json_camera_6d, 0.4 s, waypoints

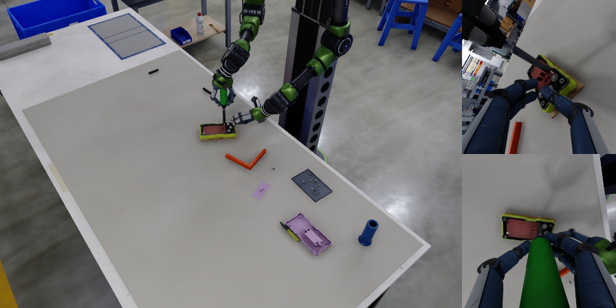R -34 -232 1696, 2 68 73, 95 -24 20, 19, tips 0 -18 145, 12 17 145, -12 19 146. L 21 -148 1748, -92 30 23, 29 17 94, 4, tips 0 11 145, 12 -10 147, -12 -10 147. Base. Camera 1995, 0 -69 -73
{"right": {"position": [-0.034, -0.232, 1.696], "rotation": [-0.315, -0.689, 0.652, 0.949, -0.243, 0.202], "gripper": 0.019, "thumb": [0.000, -0.018, 0.145], "index": [0.012, 0.017, 0.145], "middle": [-0.012, 0.019, 0.146]}, "left": {"position": [0.021, -0.148, 1.748], "rotation": [-0.243, -0.938, 0.248, 0.293, 0.173, 0.940], "gripper": 0.004, "thumb": [0.000, 0.011, 0.145], "index": [0.012, -0.010, 0.147], "middle": [-0.012, -0.010, 0.147]}, "base": [0.000, 0.000, 0.000]}

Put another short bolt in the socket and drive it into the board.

{"right": {"position": [-0.034, -0.229, 1.696], "rotation": [-0.316, -0.689, 0.653, 0.949, -0.243, 0.202], "gripper": 0.004, "thumb": [0.000, 0.010, 0.131], "index": [0.012, -0.003, 0.137], "middle": [-0.012, -0.007, 0.135]}, "left": {"position": [0.021, -0.148, 1.748], "rotation": [-0.244, -0.938, 0.246, 0.293, 0.170, 0.941], "gripper": 0.004, "thumb": [0.000, 0.011, 0.145], "index": [0.012, -0.010, 0.146], "middle": [-0.012, -0.010, 0.146]}, "base": [0.000, 0.000, 0.000]}
